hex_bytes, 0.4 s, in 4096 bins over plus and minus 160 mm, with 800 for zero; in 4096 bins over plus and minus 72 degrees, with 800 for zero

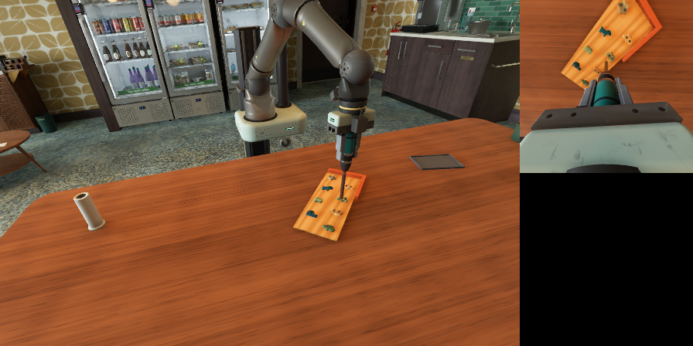R 214 347 628, -2 100 -5, 94 3 33, 33. Base. Camera 522, -4 53 85, 100 8 0

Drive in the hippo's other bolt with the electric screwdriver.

7CA7B57F97D78288FECB0800800800
